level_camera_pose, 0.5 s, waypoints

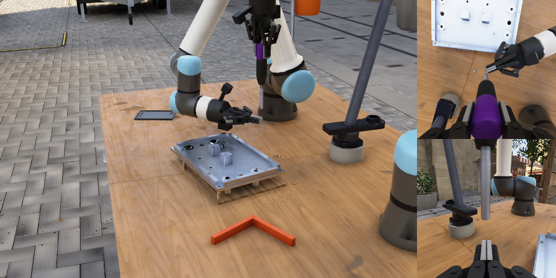R 121 520 1419, 85 6 -52, -52 0 -85, 0. L 144 302 1409, 1 100 2, -55 -1 83, 31. Camera 1393, -1 38 93, 100 4 0
R530630605585506448448500415000 L536575602501600502445499583031

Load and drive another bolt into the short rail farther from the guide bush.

L536567602501600502445499583000
